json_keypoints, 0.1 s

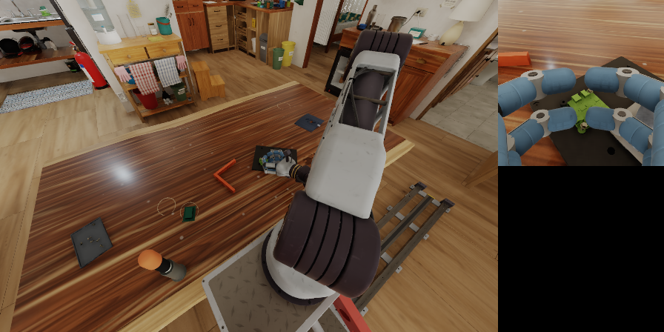R 661 -215 817, 95 17 -27, 18 -98 1, 6, tips 18 -11 130, 18 11 131, -18 11 130, -18 -12 131. Base. Head -34 50. Camera 270 147 1388, 53 -36 -77, -56 -83 0
{"arm": {"points": [547.7, -235.0, 849.0, 659.2, -201.8, 816.8, 663.8, -227.3, 817.1], "thumb": [18.4, -11.1, 130.5], "index": [18.4, 10.8, 130.8], "middle": [-18.4, 11.1, 130.3], "ring": [-18.4, -11.6, 130.6]}, "base": [0.0, 0.0, 0.000], "head": [-0.595, 0.873]}

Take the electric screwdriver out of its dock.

{"arm": {"points": [547.7, -235.0, 853.0, 659.1, -201.7, 820.8, 663.8, -227.3, 821.1], "thumb": [18.4, -11.6, 131.0], "index": [18.4, 11.0, 130.8], "middle": [-18.4, 11.8, 130.7], "ring": [-18.4, -11.7, 130.5]}, "base": [0.0, -0.1, 0.000]}
